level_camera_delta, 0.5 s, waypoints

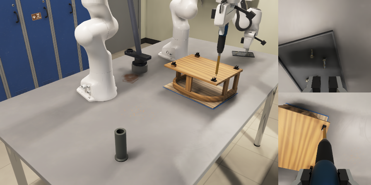R 341 257 1007, 1 100 -1, -50 0 -86, 34. L 771 575 1707, 0 100 0, -51 0 -86, 10. Camera 620, 0 47 88, 100 0 0

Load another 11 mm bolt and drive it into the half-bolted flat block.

R500507500500500500466 L500507501
